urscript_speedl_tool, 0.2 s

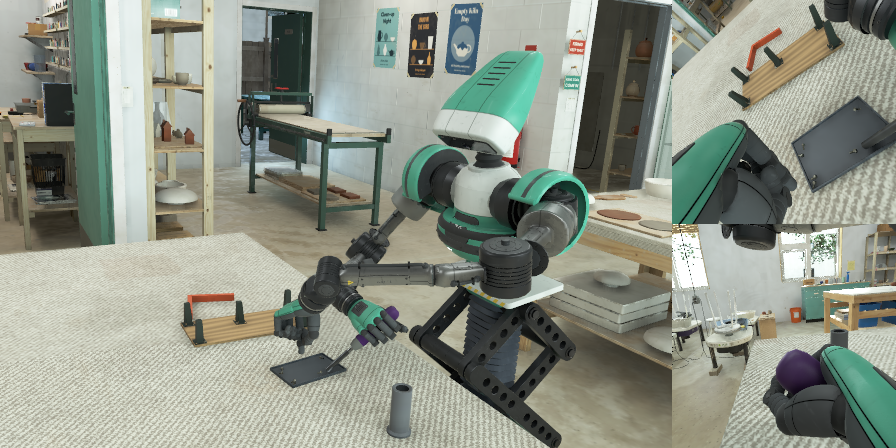R 183 609 1313, 76 63 -18, 8 -36 -93, 0, tips 35 62 103, 20 35 71, 5 36 68, -9 32 63, -22 32 60. L -45 590 1207, 0 100 -1, 61 -1 -79, 0, tips 21 -44 81, 17 -47 124, 6 -43 74, -10 -40 66, -22 -39 60. Base. Camera 686, 1 25 97, 100 -5 0

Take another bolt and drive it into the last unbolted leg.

speedl(in_tool([0.006, 0.000, -0.003, 0.00, 0.00, 0.00]), a=5) # right
rq_move(255) # right
set_thumb([0.000, 0.000, 0.000]) # right
set_index([0.000, 0.000, 0.000]) # right
set_middle([0.000, 0.000, 0.000]) # right
set_ring([0.000, 0.000, 0.000]) # right
set_little([0.000, 0.000, 0.000]) # right
speedl(in_tool([0.000, 0.000, 0.000, 0.00, 0.00, 0.00]), a=5) # left
rq_move(255) # left
set_thumb([0.000, 0.000, 0.000]) # left
set_index([0.000, 0.000, 0.000]) # left
set_middle([0.000, 0.000, 0.000]) # left
set_ring([0.000, 0.000, 0.000]) # left
set_little([0.000, 0.000, 0.000]) # left
set_base([0.000, 0.000, 0.00])
